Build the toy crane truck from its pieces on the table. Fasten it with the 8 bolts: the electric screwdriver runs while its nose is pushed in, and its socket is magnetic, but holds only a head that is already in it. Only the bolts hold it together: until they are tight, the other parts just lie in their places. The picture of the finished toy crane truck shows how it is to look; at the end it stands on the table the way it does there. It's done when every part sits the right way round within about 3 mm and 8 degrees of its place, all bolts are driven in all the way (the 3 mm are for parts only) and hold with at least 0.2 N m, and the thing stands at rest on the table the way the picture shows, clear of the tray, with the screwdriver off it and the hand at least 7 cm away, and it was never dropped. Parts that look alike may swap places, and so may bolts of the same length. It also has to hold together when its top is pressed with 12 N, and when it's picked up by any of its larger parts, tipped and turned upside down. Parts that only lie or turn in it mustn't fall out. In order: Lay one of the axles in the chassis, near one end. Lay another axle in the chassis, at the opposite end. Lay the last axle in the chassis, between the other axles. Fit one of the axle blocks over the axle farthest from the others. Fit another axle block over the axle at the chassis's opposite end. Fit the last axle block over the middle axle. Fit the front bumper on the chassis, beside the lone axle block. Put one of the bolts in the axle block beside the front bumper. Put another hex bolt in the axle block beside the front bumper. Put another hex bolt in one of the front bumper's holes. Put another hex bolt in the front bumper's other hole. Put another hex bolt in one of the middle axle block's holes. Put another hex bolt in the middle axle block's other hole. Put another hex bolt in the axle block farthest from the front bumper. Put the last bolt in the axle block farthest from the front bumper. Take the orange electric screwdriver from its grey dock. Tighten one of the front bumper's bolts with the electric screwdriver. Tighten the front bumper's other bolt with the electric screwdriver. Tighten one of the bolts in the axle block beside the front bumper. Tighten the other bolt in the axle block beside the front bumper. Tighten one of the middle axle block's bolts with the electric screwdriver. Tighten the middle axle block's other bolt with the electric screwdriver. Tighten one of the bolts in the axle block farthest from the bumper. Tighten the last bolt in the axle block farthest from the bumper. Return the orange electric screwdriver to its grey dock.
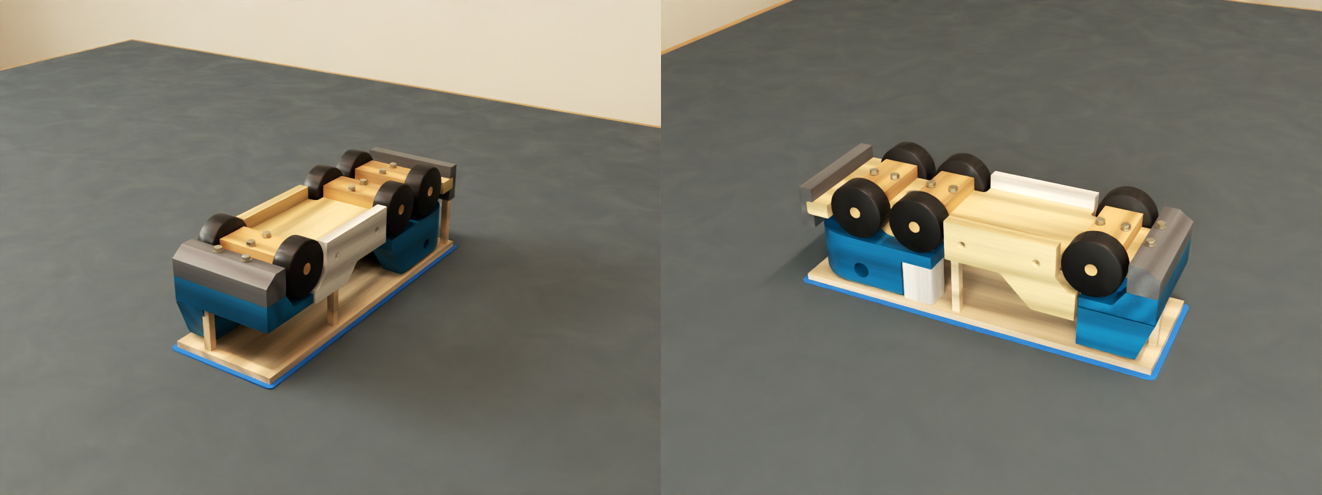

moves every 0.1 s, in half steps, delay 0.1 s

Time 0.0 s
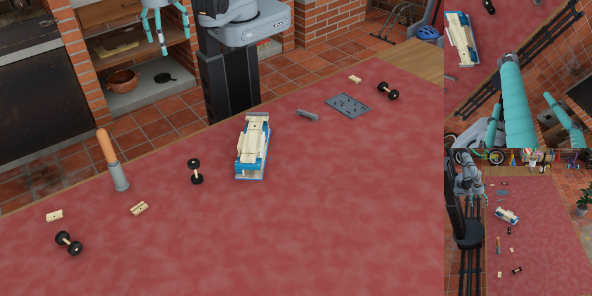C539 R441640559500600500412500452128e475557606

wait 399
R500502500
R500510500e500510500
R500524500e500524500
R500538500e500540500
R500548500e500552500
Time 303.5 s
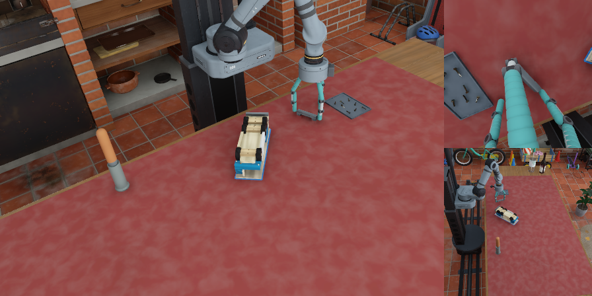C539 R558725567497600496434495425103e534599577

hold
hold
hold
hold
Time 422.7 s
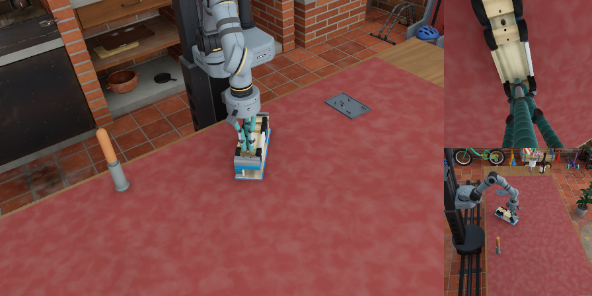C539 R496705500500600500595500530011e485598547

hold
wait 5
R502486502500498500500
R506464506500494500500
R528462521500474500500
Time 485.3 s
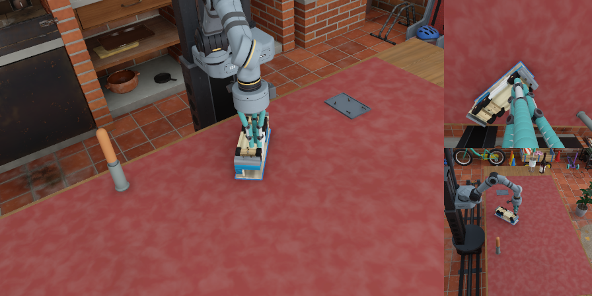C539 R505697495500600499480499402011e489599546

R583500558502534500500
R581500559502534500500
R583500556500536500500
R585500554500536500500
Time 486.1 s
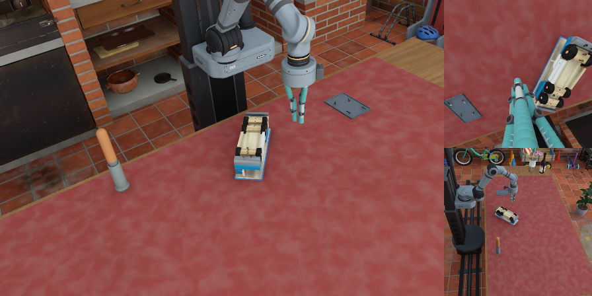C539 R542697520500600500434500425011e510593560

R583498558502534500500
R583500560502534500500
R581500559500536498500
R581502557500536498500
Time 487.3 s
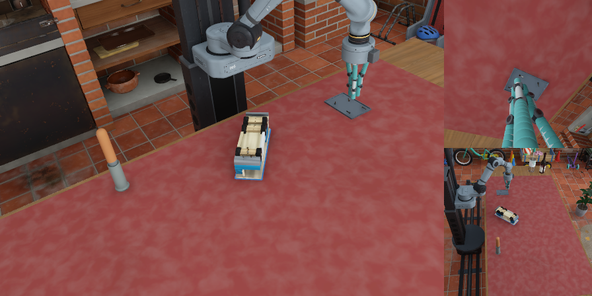C539 R594706556500600500401500488011e548601576

R524570518
R518550514
R510526508
hold
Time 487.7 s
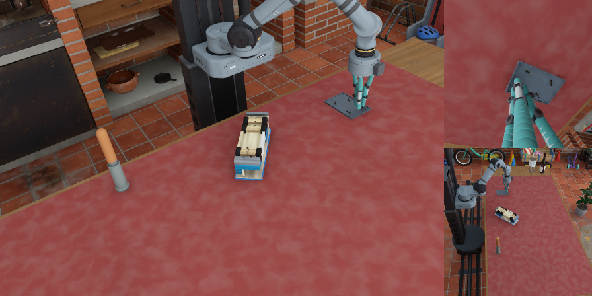C539 R601720561500600500400500491011e557610576

R500500498
hold
hold
hold
hold
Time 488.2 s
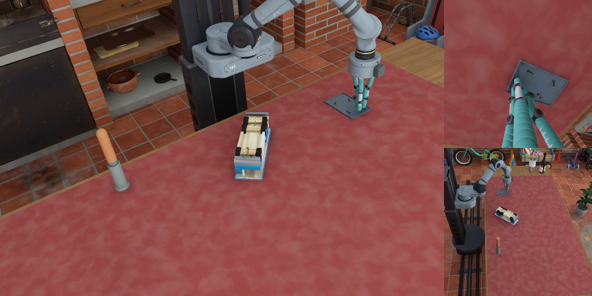C539 R601722561501600500400501490011e558610576

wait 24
R506502508500498500500
R512502514
R516502518500496502500
R514502516
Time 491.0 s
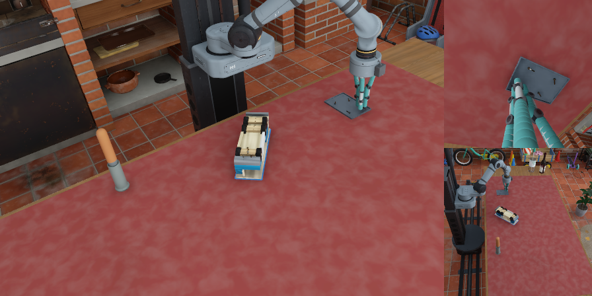C539 R603722563500600500401500489011e558610577

R510504510500498500500
R504504504
R502506500
R502508500
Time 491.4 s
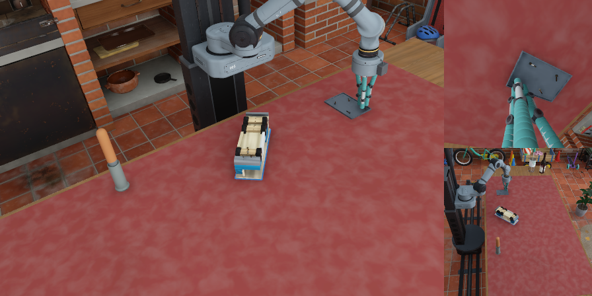C539 R605723565500600500401500488011e561612579

R500508500
hold
R500502500
R500502500
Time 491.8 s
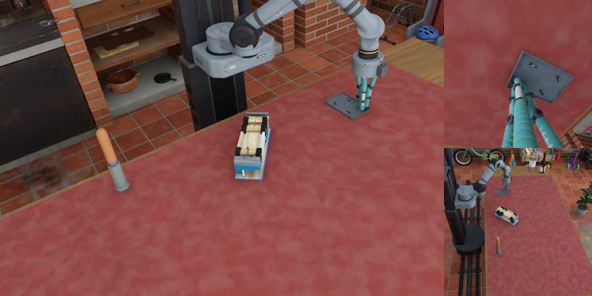C539 R605724565500600500401500488011e561612578

hold
R500502500500500500489
hold
hold
hold
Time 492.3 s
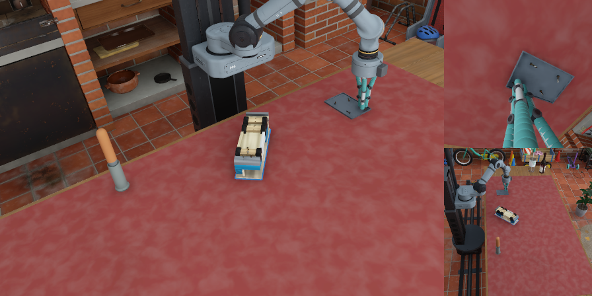C539 R605724565500600500401500488006e561612578

hold
hold
hold
hold
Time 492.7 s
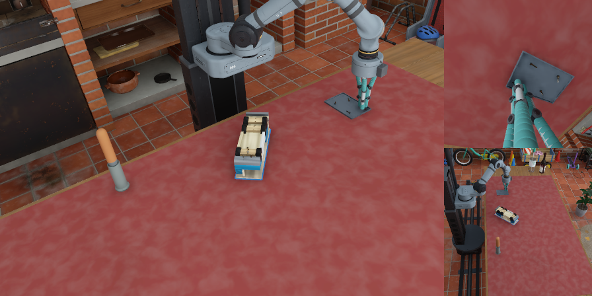C539 R605724565500600500401500488005e561612578

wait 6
R498498500500502500500
R494488496500512500500
R492484492500518500500
R494496490500516500500
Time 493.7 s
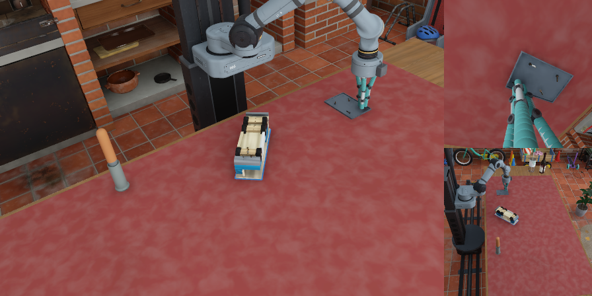C539 R604723565500600500400500491005e560612578

R496510494500512502500
hold
R500502500500502500500
hold
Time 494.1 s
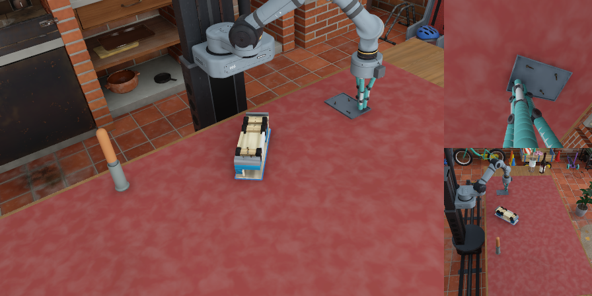C539 R603723563499600500400499501005e560612578

hold
hold
hold
hold
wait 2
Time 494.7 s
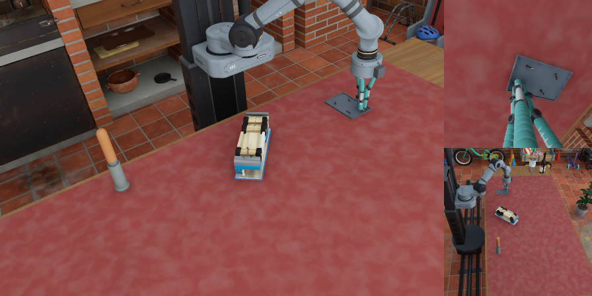C539 R603723563500600500400500501005e560612578

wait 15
R500502498
R500504498
R502504496
R502504496500502498514
R500504498500502498505
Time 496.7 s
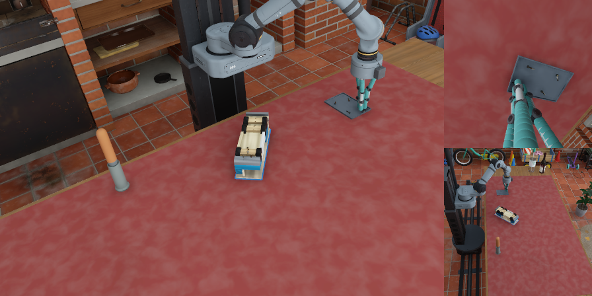C539 R603724563500600500400500501005e560612577

R498502500500500500500
hold
hold
R500504500
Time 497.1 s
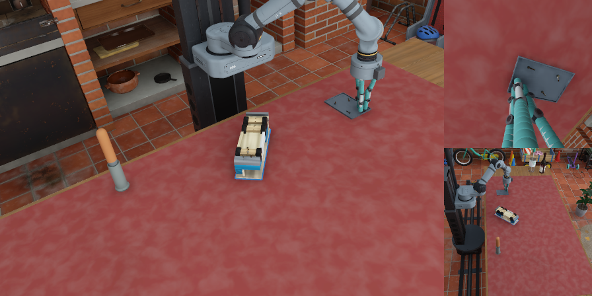C539 R603724563500600500400500501011e560612577

R502506500500500500496
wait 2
R500502500
hold
R500502498
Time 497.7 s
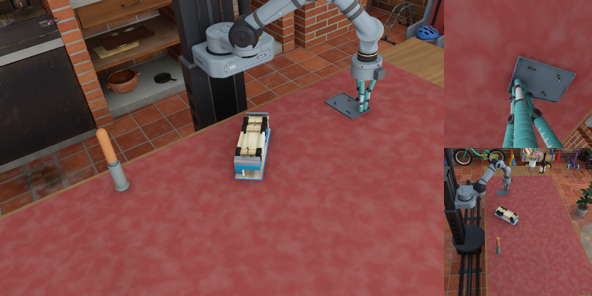C539 R603725563500600500400500501006e561613577

R500504498500500500503
hold
hold
R502504498
R502504494
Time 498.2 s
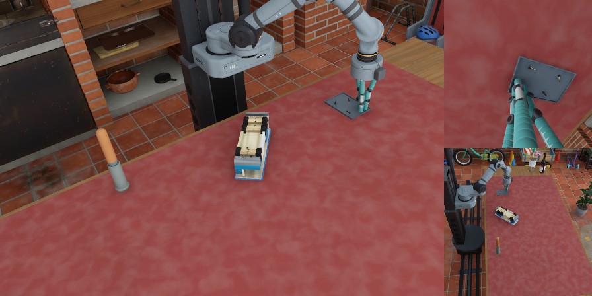C539 R603725562500600500400500501008e561613577

R502500494
R502498496
R502494496
R504490496
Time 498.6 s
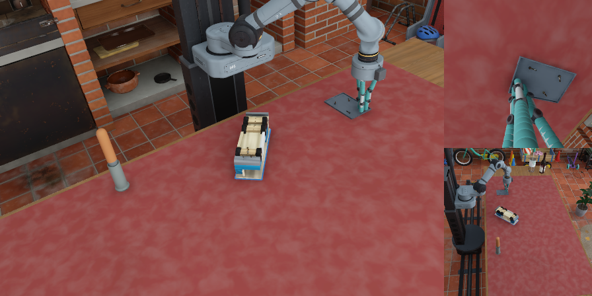C539 R604725562500600500400500501009e561613576

R504490494
R504494492
R504496490
R504500494
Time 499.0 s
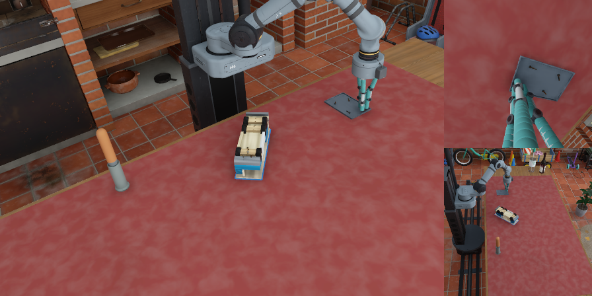C539 R604723561500600500400500501008e560612576

R504500494
R504502494
R504502494
R504502494
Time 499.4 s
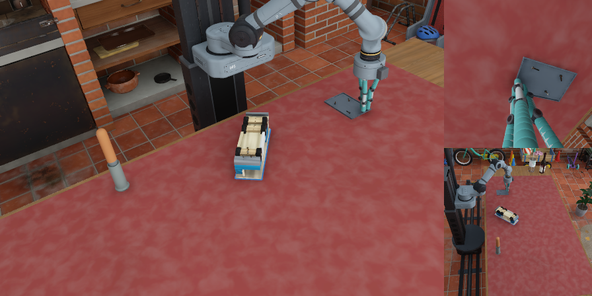C539 R605723560500600500400500501008e561613576

R504500494
R504496496
hold
hold
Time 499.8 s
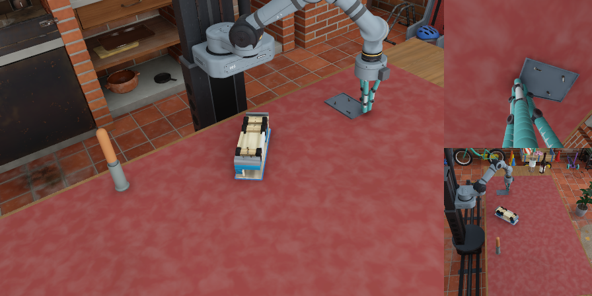C539 R606723559500600500400500501008e561614575

R500500500500500500492
hold
hold
hold
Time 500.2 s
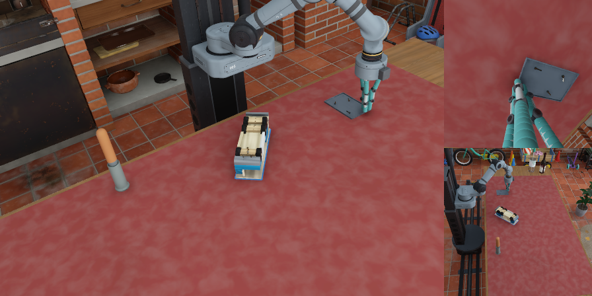C539 R606723559500600500400500501007e561614575

hold
hold
hold
R500492502
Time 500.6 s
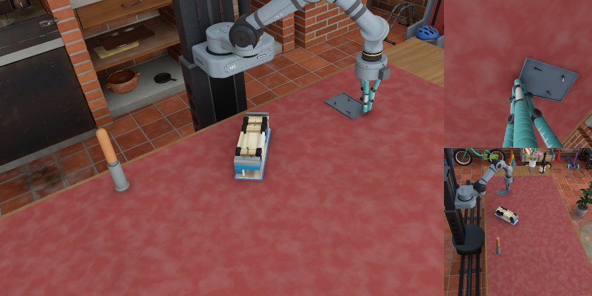C539 R606723559500600500400500501006e561614575

R498484504
R494482510
R492484514
R494490510
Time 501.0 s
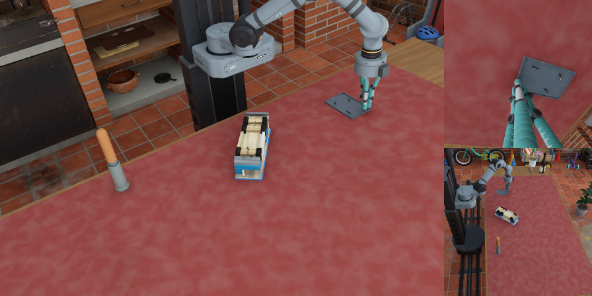C539 R605720560500600500400500501006e560612576

hold
hold
hold
hold
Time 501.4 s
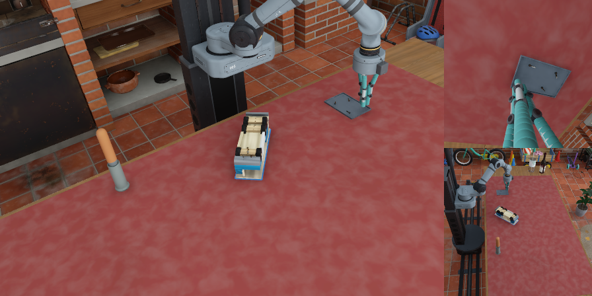C539 R604719561500600500400500501006e559610577

hold
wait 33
R496486498
R490462494
R478438490500498500500
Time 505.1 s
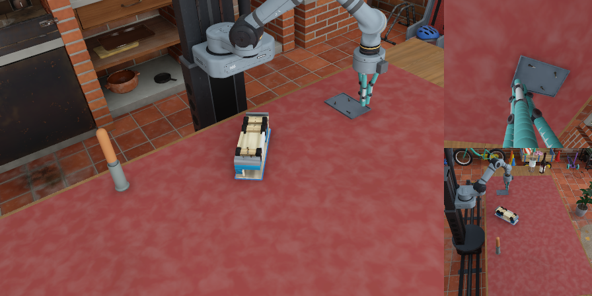C539 R604717561500600500400500501006e558610577

R464422487500496500500
R444424481502488502500
R424444475502478502500
R411466468502472502500
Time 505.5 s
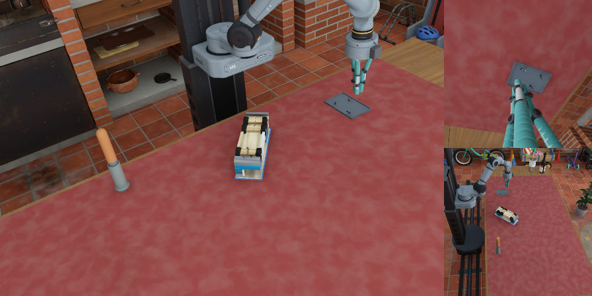C539 R594701557501600500400501494006e548600577

R403480466502468502500
R399488466500464500500
R399496468500462500500
R401500468500462500500
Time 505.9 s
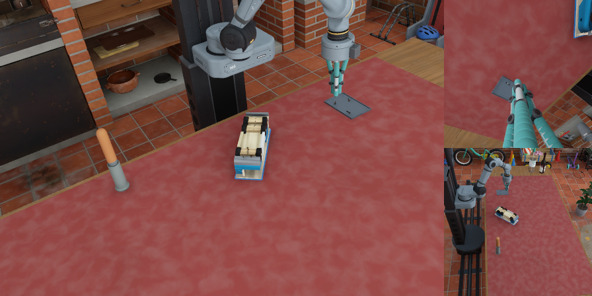C539 R573697550502600500405502469006e530592574

R403500466502464502500
R401500466502464502500
R399500466500464500500
R401500466500462500500
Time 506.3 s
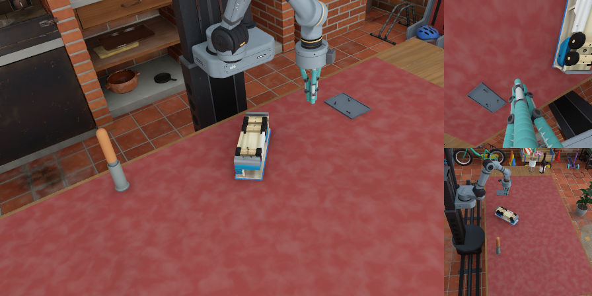C539 R551697542502600501417502444006e514589572

R403502464500462500500
R403502464500464500500
R403500464498464500500
R401498464498462500500
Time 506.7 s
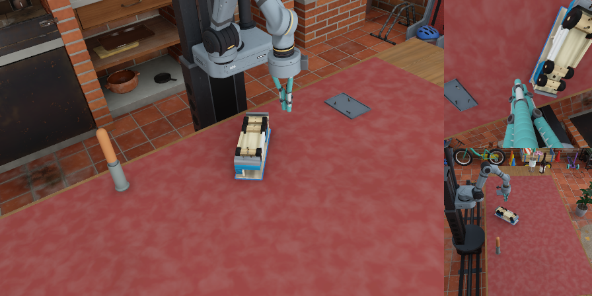C539 R530697534503600501436503423006e499587570

R401498464500462500500
R407502464500464500500
R417508468498468500500
R442518477498476500500
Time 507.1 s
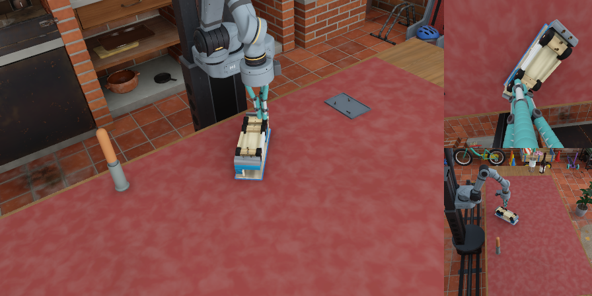C539 R511697527504600502457503410006e486587567

R472532489498488502500
R494530496500496502500
R502514500
hold
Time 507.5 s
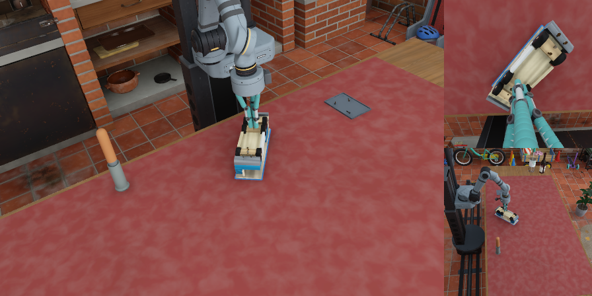C539 R503703524503600502468503405006e483589563

hold
R500500500
hold
hold
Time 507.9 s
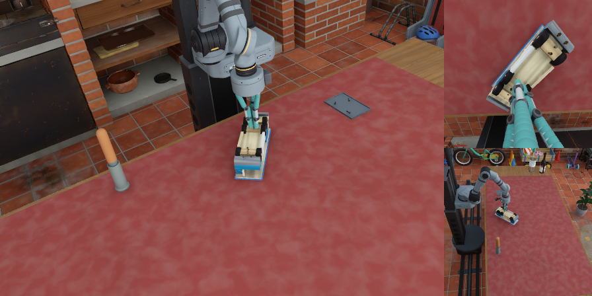C539 R503703524503600502468503405006e483589563

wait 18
R500502502
R500506504
R498506504
R498506504
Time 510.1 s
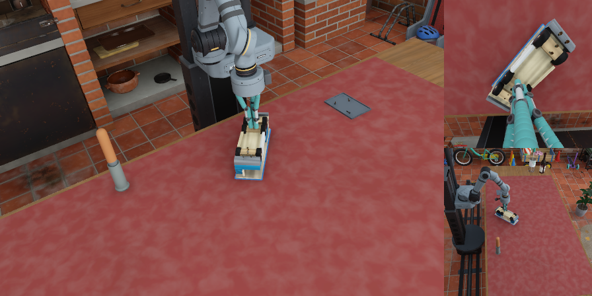C539 R503703525503600502468503405006e483589563

hold
R500504502
R500504500
R500504500
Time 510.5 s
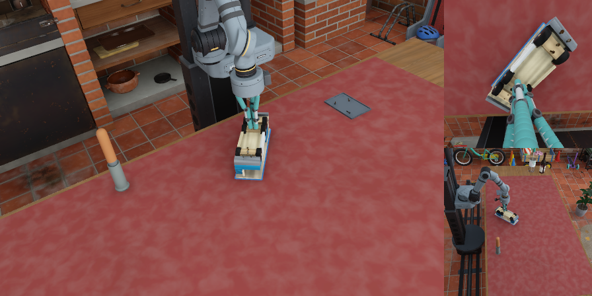C539 R503704525503600502468503405006e483589563

R502504500
R502504502
R500504502
R500506500
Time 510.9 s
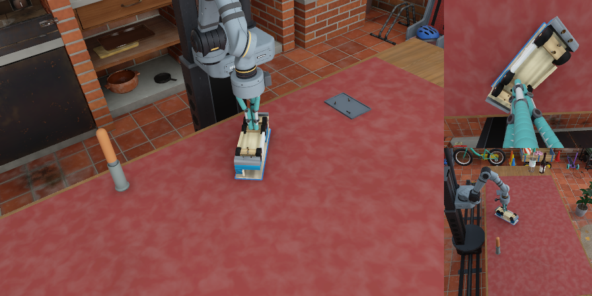C539 R503705525503600502468503405006e484590562

hold
hold
hold
hold
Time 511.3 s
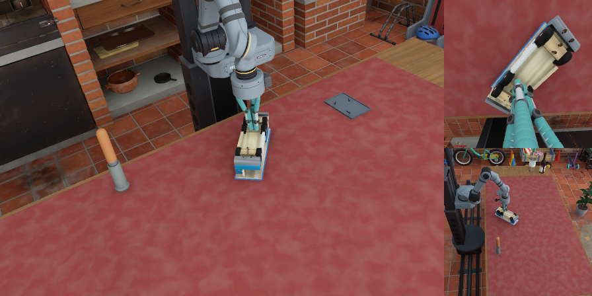C539 R503706525503600502468503405006e484590562

hold
R500500500500500500514
R500500500500500500505
hold
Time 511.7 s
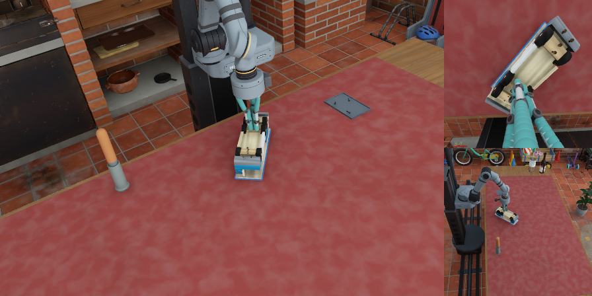C539 R503706525503600502468503405011e484590562

hold
hold
hold
hold
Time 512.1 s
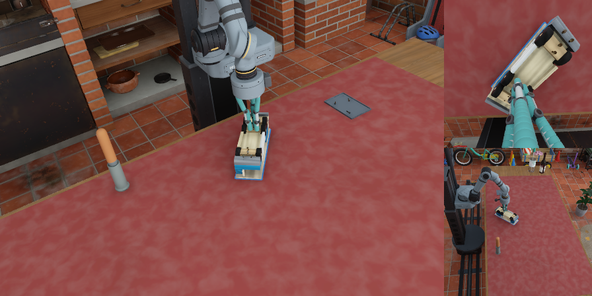C539 R503706525503600502468503405011e484590562

hold
hold
hold
hold
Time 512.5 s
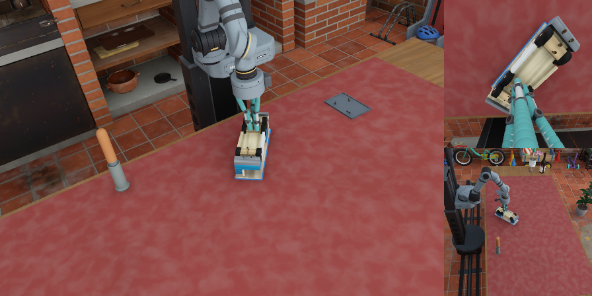C539 R503706525503600502468503405011e484590562

hold
hold
hold
hold
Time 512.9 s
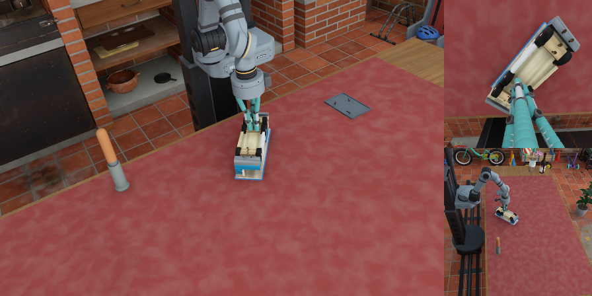C539 R503706525503600502468503405011e484590562

hold
hold
hold
R502490502
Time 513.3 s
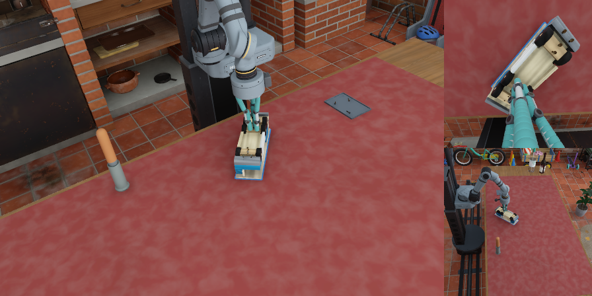C539 R503706525503600502468503405011e484590562

R510470506498496500500
R528462515498488500500
R557476533500476500500
R581492545500466500500
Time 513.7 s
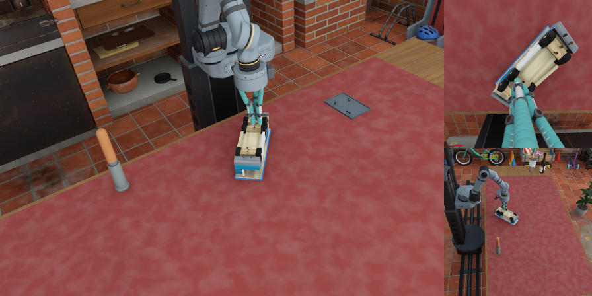C539 R507700528504600500474501403011e484588566

R591500548498460500500
R591500548498460500500
R591500548500460500500
R593500546500460500500
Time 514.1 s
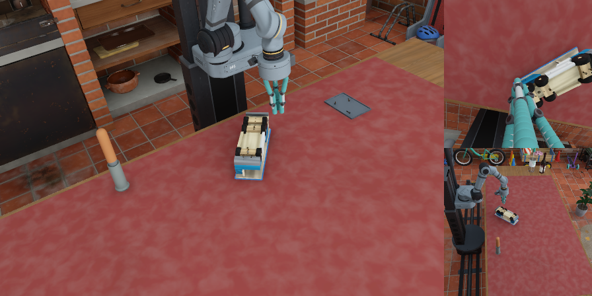C539 R527699538503600500503500400011e494587571

R591502546500462500500
R589500548500462500500
R589498550500460500500
R591498550498460500500
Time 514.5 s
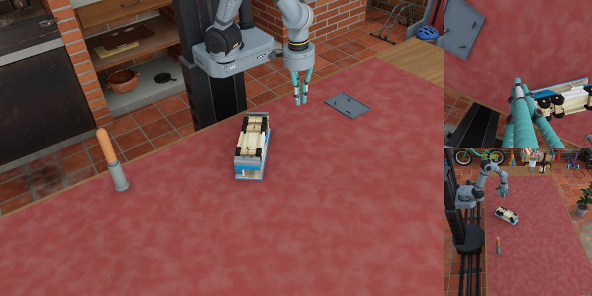C539 R547700549502600501533500406011e507588573

R591498550498462500500e554514515
R591498550500462498500
R589500550500462498500
R591504550500462500500
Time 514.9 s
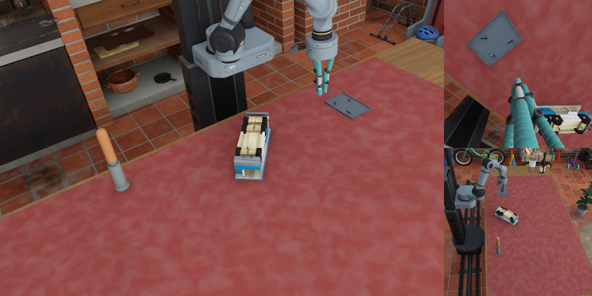C539 R567699560501600500559499420011e520591577

R591512550500462500500
R589522548500466498500
R585534546500470498500
R575552543500478498500
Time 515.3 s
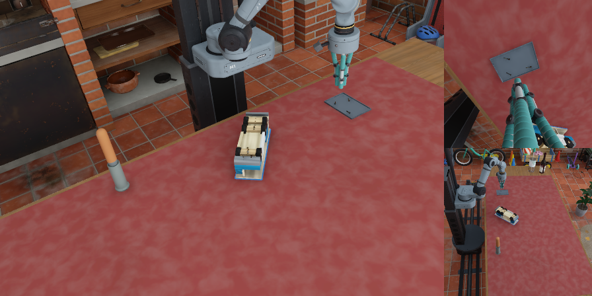C539 R587703571500600500579500439011e536596581

R557574533500490498500
R540576523500496498500
R528562515
R518542510
